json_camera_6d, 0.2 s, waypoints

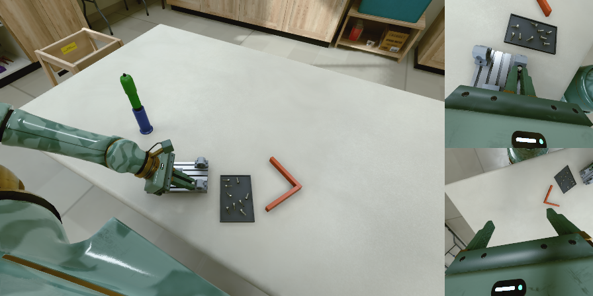R 309 9 165, 0 61 80, -87 -40 30, 110. L -95 102 629, 71 42 57, 1 80 -61, 8. Base. Camera 603, 0 -61 -79
{"right": {"position": [0.309, 0.009, 0.165], "rotation": [-0.499, 0.690, -0.525, -0.867, -0.396, 0.303], "gripper": 0.110}, "left": {"position": [-0.095, 0.102, 0.629], "rotation": [0.709, -0.432, -0.558, 0.008, 0.796, -0.605], "gripper": 0.008}, "base": [0.000, 0.000, 0.000]}

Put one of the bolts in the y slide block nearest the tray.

{"right": {"position": [0.309, 0.009, 0.165], "rotation": [-0.499, 0.690, -0.525, -0.867, -0.396, 0.304], "gripper": 0.110}, "left": {"position": [-0.095, 0.102, 0.630], "rotation": [0.707, -0.433, -0.559, 0.006, 0.794, -0.607], "gripper": 0.000}, "base": [0.000, 0.000, 0.000]}
